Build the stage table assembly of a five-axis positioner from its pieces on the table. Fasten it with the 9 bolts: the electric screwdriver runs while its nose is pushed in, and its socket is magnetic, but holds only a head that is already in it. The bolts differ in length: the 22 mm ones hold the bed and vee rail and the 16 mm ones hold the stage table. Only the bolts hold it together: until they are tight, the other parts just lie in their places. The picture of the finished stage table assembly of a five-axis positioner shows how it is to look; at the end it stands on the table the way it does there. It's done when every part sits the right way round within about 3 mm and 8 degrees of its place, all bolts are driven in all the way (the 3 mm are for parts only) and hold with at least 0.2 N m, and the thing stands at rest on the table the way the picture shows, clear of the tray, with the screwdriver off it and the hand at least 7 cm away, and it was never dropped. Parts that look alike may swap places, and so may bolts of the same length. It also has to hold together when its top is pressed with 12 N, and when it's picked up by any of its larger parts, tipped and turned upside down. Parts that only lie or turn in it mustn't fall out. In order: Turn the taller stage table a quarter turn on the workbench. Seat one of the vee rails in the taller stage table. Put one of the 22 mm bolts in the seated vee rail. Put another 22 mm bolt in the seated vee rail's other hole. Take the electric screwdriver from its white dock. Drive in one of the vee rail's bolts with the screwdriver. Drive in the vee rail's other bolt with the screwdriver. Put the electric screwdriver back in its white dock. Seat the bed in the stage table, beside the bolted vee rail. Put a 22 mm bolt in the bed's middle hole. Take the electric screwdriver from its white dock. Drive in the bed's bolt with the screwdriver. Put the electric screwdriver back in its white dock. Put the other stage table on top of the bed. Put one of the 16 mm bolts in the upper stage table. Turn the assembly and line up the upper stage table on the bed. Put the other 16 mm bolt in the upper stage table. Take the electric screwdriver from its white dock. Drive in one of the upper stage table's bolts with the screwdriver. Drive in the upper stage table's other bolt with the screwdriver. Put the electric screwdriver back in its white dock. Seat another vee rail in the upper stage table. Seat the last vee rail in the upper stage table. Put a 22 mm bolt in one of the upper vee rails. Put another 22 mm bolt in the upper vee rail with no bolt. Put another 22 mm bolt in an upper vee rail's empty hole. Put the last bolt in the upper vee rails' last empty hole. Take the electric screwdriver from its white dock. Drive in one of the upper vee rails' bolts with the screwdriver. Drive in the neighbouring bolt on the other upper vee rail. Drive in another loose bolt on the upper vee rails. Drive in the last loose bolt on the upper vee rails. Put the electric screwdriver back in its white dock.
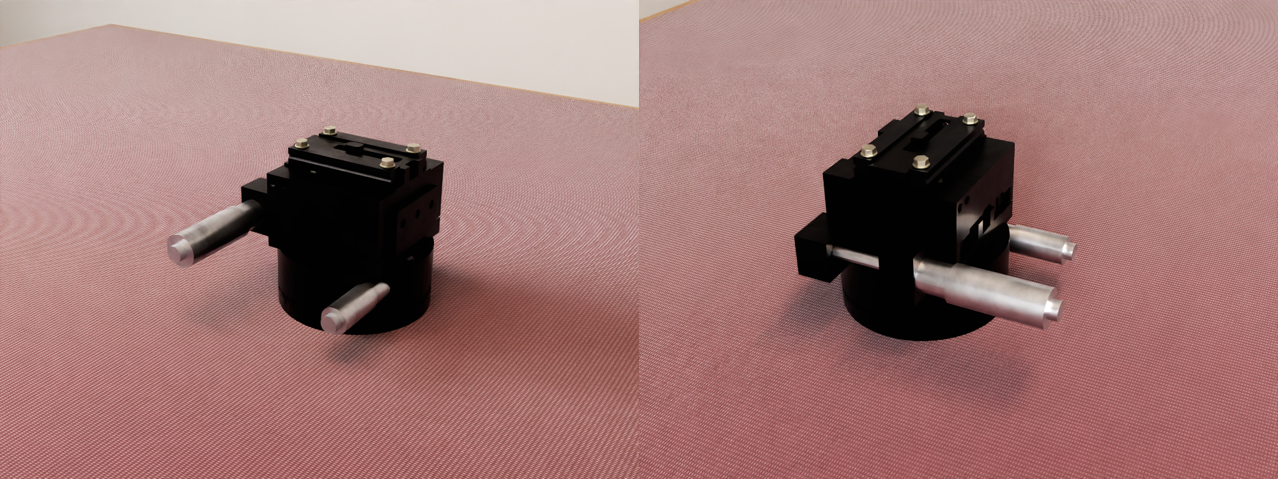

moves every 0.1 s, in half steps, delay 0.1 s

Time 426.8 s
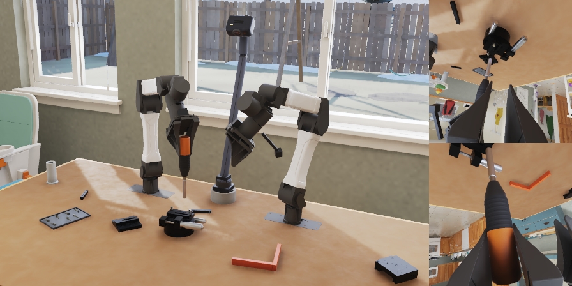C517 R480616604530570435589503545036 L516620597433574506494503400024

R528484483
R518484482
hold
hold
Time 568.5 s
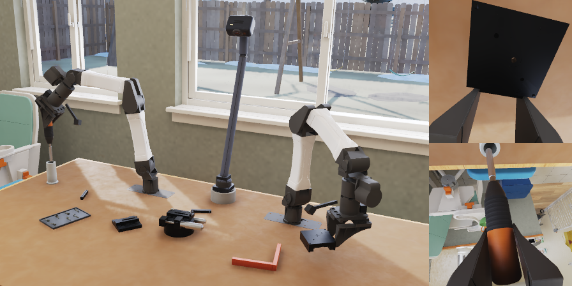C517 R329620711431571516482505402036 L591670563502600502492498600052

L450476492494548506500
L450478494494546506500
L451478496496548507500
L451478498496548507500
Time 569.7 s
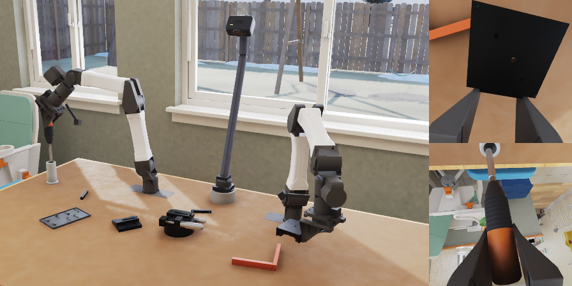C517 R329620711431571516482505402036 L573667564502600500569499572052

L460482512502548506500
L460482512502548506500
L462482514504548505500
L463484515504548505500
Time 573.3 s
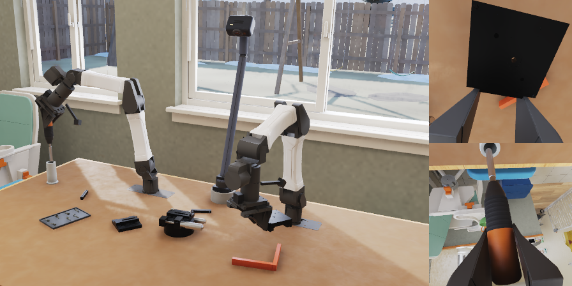C517 R329620711431571516482505402036 L537662571499600500543501410052

L477482515499546496500
L475482514499548496500
L475482514498548494500
L474480512498548494500
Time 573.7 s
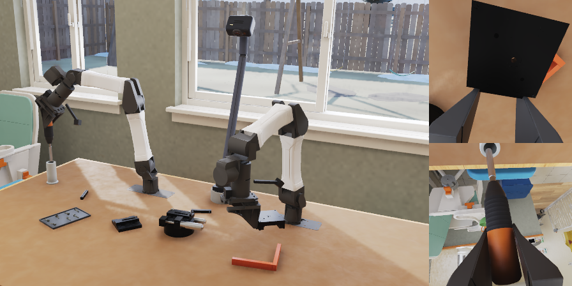C517 R329620711431571516482505402036 L531661574498600501517501401052

L475482514496548495500
L473482514497548497500
L474482516497548497500
L474480516494548495500
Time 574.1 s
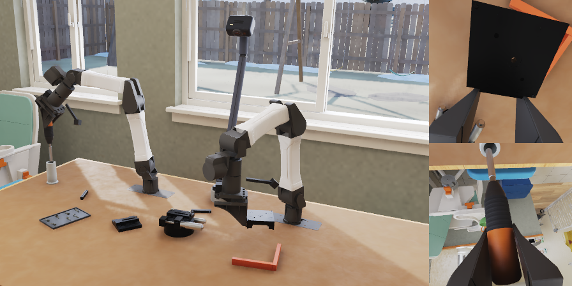C517 R329620711431571516482505402036 L525660576498600501489501401052

L474480516494548495500
L472482517494548495500
L471482515494548495500
L469480516493548498500
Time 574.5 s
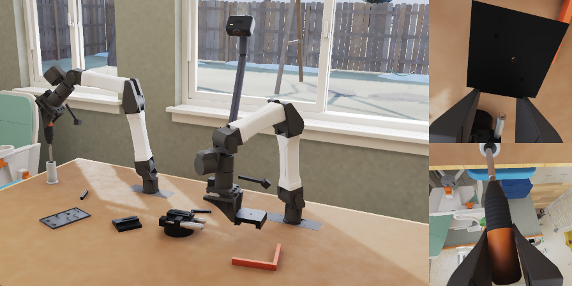C517 R329620711431571516482505402036 L518660580498600502461501408052

L469478516493548498500
L469480516493548498500
L470480518493546498500
L468480518491546499500
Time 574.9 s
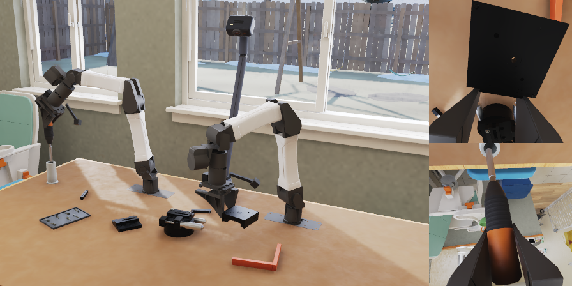C517 R329620711431571516482505402036 L512659584497600502437500422052

L465480521492548500500
L463478524492548500500
L461478524492548500500
L457476524490548501500
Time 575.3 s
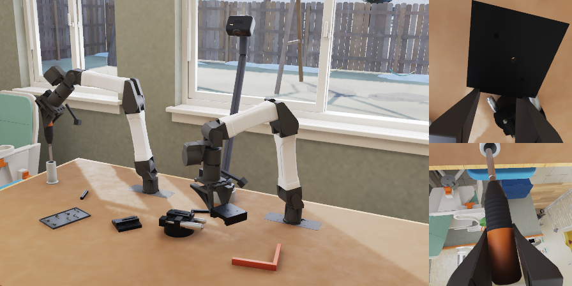C517 R329620711431571516482505402036 L505658590497600503418499443052

L451476523490548501500
L446474523490548503500
L442474524489548503500
L441474526489548505500
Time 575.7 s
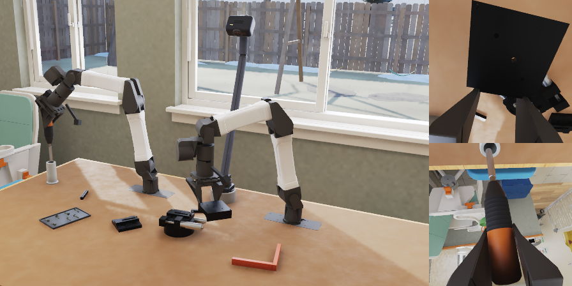C517 R329620711431571516482505402036 L497657596498600504405499468052

L440474531489548505500
L441474533490546507500
L440474537490546507500
L439474541490548507500
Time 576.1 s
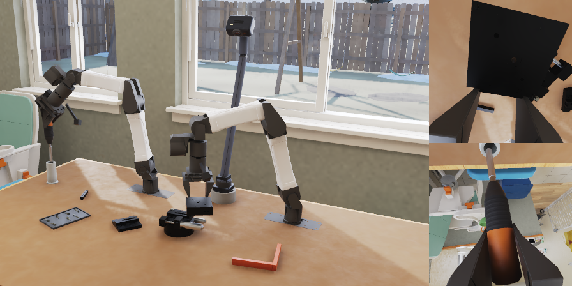C517 R329620711431571516482505402036 L487657604497600504400498495052

L441476545490548507500
L441478547490548509500
L449486539490540509500
L461498524492528509500
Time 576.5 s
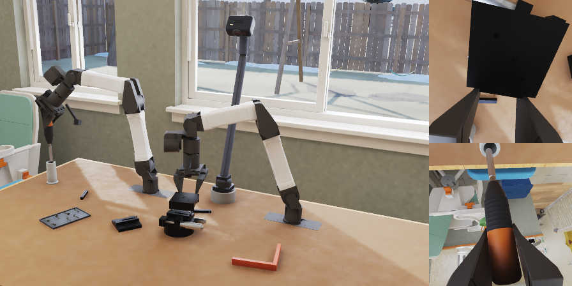C517 R329620711431571516482505402036 L479657614498600505403497523052

L474506510492516509500
L480506498
L484500490
L486492490
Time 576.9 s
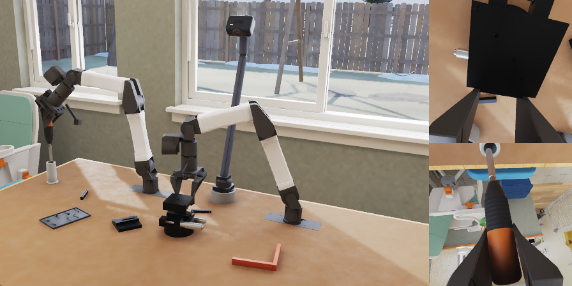C517 R329620711431571516482505402036 L476661617498600505405497532052

hold
hold
hold
hold
L486480488
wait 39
L487484483
L487490479492498509500
